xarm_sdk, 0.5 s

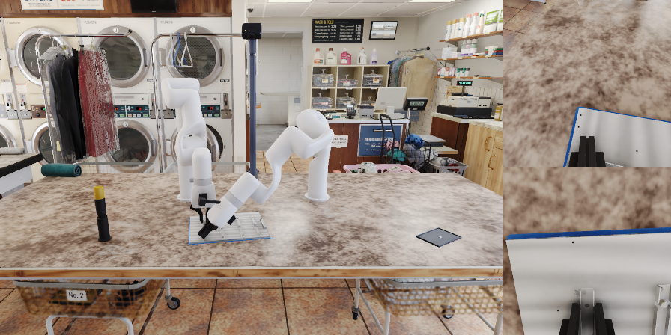R 376 -210 34, 0 0 -100, -11 99 0, 11. L 526 -187 39, 23 -67 -70, -94 -33 0, 0. Camera 1715 -6 627, -96 0 -27, 0 100 0
right.set_servo_cartesian([376.2, -209.5, 34.2, 180.0, -0.2, -173.4])
right.set_gripper_position(108)
left.set_servo_cartesian([526.1, -186.8, 39.0, -179.8, -45.4, -71.0])
left.set_gripper_position(0)

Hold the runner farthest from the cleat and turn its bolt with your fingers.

right.set_servo_cartesian([376.2, -209.6, 34.2, 180.0, -0.2, -173.5])
right.set_gripper_position(1)
left.set_servo_cartesian([526.7, -186.6, 40.2, -179.7, -45.0, -74.8])
